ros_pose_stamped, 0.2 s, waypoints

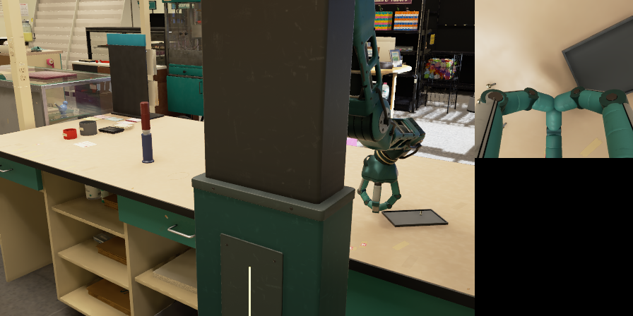R 489 42 28, 0 0 -100, -25 -97 0, 1, tips 0 -8 136, 8 4 136, -8 5 136. Base. Camera -713 -377 543, 77 57 -28, 60 -80 -1
pose: {position: {x: 0.4890, y: 0.0421, z: 0.0277}, orientation: {x: -0.992, y: 0.128, z: 0.001, w: 0.001}}
gripper: {position: 0.0009}
thumb: {thumb_x: 0.0000, thumb_y: -0.0080, thumb_z: 0.1358}
index: {index_x: 0.0078, index_y: 0.0045, index_z: 0.1357}
middle: {middle_x: -0.0081, middle_y: 0.0047, middle_z: 0.1357}
base: {forward: 0.0000, left: 0.0000, turn_left: 0.000}

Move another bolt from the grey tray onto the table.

pose: {position: {x: 0.4786, y: 0.0516, z: 0.0275}, orientation: {x: -0.999, y: 0.046, z: 0.001, w: 0.000}}
gripper: {position: 0.0006}
thumb: {thumb_x: 0.0000, thumb_y: -0.0055, thumb_z: 0.1341}
index: {index_x: 0.0039, index_y: 0.0015, index_z: 0.1326}
middle: {middle_x: -0.0045, middle_y: 0.0021, middle_z: 0.1330}
base: {forward: -0.0001, left: 0.0000, turn_left: 0.000}
